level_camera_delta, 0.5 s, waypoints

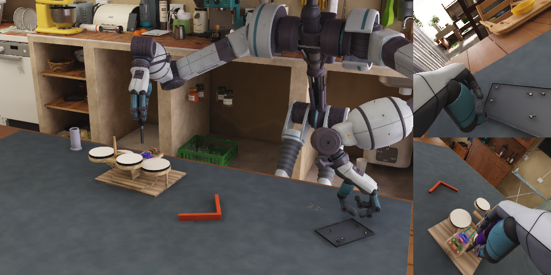R -234 569 1679, -1 100 1, -16 1 -99, 25, tips 21 35 153, 34 80 154, 8 81 154. L 465 760 1282, 1 100 -4, -93 3 36, 0, tips 24 -45 133, 27 -72 136, 9 -54 93. Base. Camera 1547, 0 37 93, 100 0 0

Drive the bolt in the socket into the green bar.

R516502490500493498485t502525492i499490497m500489495 L500500500500500500500i500500500m500500500 B500500500
